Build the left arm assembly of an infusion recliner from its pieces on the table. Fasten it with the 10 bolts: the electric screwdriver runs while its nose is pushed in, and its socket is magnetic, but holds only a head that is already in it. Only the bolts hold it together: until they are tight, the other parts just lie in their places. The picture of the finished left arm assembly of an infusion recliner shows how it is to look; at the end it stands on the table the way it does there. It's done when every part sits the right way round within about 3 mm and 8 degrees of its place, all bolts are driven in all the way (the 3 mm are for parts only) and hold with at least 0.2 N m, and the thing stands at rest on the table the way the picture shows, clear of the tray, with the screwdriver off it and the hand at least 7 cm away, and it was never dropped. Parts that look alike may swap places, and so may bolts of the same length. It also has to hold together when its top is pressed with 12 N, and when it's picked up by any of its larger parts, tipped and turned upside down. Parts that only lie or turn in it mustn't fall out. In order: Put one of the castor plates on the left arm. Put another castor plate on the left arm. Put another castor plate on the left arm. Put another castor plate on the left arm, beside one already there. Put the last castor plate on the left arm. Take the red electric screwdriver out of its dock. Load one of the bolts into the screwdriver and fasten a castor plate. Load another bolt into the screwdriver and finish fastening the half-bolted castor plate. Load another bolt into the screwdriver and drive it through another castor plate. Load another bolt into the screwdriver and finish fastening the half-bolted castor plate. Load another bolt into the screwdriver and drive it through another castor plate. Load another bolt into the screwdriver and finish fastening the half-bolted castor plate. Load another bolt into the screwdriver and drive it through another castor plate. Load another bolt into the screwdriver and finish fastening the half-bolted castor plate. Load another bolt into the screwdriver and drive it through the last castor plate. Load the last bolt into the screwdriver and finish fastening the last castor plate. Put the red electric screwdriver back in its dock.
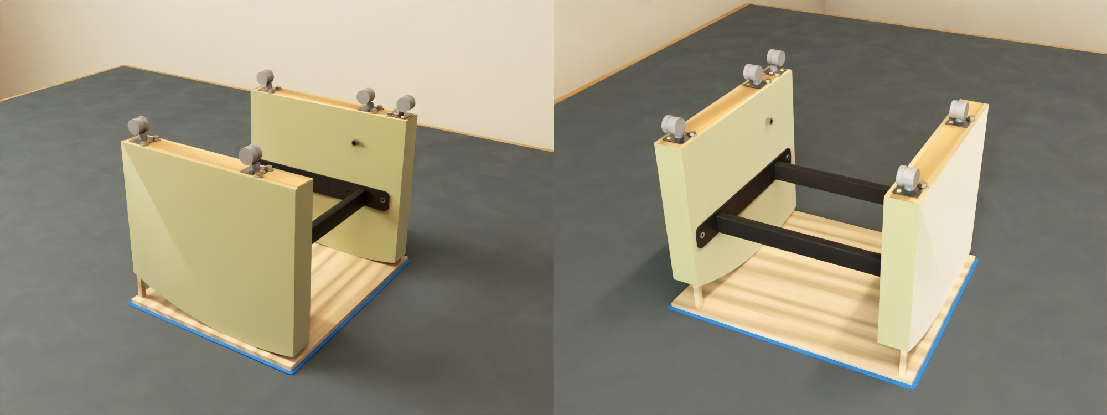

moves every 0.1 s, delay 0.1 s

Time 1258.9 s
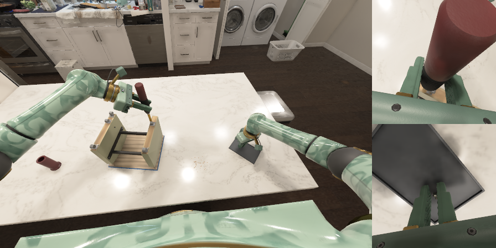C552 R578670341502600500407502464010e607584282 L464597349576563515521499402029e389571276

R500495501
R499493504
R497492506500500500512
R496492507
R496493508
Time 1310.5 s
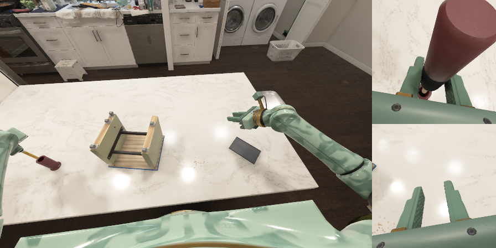C552 R553620354449563558575500566030e619586260 L328615314431563535543498590029e391598230

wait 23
L500501500
L500503500
L500508500
L500513500
L500518500
L500521500
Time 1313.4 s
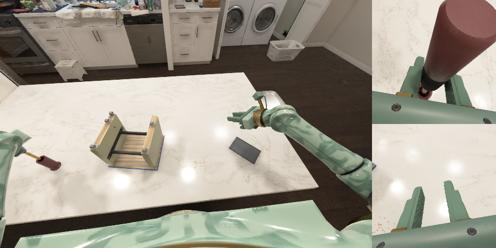C552 R553620354449563558575500566030e619586260 L328619314431563534543499590029e391599230

L501523500
L501523500
L501522500
L501522499
L500518499e500500500
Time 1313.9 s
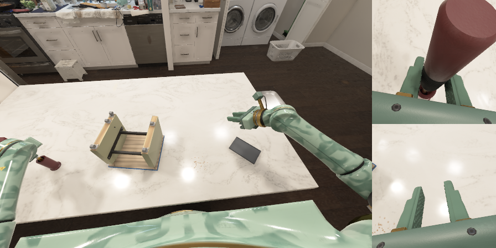C552 R553620354449563558575500566030e619586260 L328632315431563534543498590029e393601230

L500514499
L500509499
L501507500
L501504500
L500503499
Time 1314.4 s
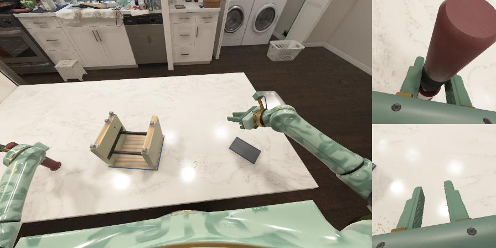C552 R553620354449563558575500566030e619586260 L328640314431563535543498590029e394601230

hold
hold
hold
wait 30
L499501500500500501527
hold
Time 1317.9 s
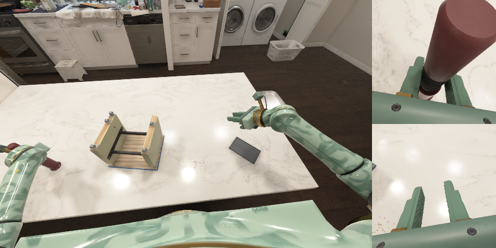C552 R553621354449563558575500566030e619586260 L328641314431563535544498590029e394601230

L499501500500500500500
L500499500
hold
L503497499
L505496498
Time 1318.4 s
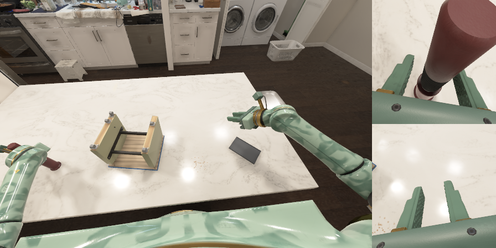C552 R553620354449563558575500566030e619586260 L328641314430563535543499590056e394601230

L509492495
L515487493
L520482493500501500500
L523478494499503500491
L525475500499508498500e499498487
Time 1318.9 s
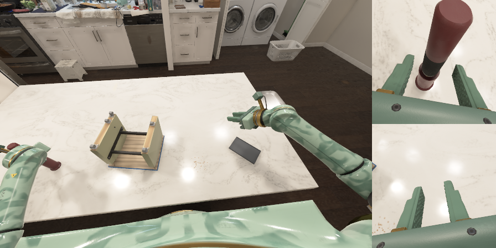C552 R553620354449563558575500566030e619586260 L336634311431563536545499589056e397603225

L526473508498514497482
L527471516497520497500
L527469523497525497493
L528468526498528498500e472476498
L528467527500529498500
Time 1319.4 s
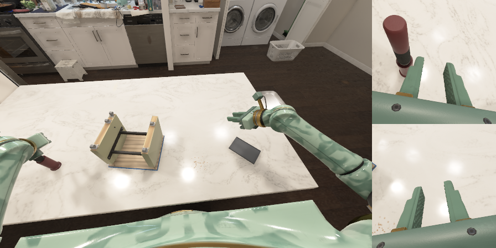C552 R553621354449563558575500566030e619586260 L350618319450568554573499569030e391599221

L529466527501529499500
L529466527502530500500
L527468524502528500500
L524472520503523500500
L518479515503517500500
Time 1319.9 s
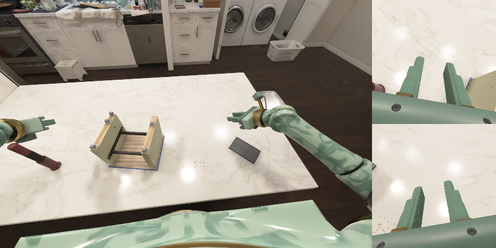C552 R553621354449563558575500566030e619586260 L365601333484567573597499523030e377584222

L511485510503512500500
L505491506502507500500
hold
hold
hold
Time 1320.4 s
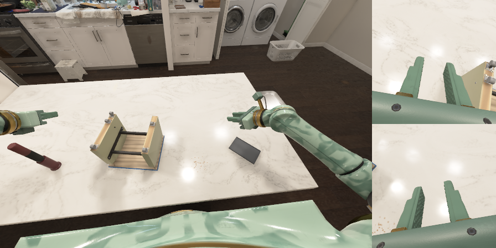C552 R553621354449563558575500566030e619586260 L370596337495564576600498508030e374579225

hold
hold
hold
hold
hold
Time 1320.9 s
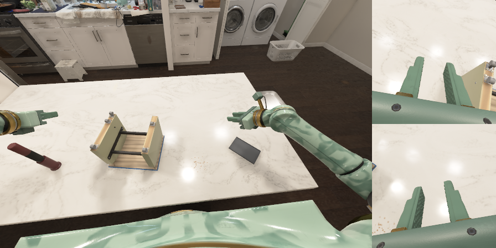C552 R553621354449563558575500566030e619586260 L370596337495564577600498508030e374579225

hold
hold
hold
hold
hold
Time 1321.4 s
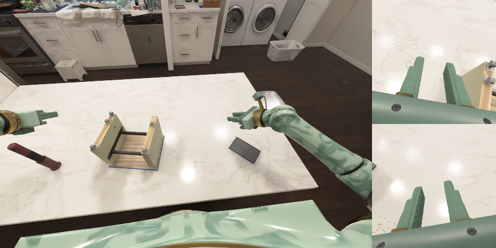C552 R553621354449563558575500566030e619586260 L370596337495564577600498508030e374579225

done
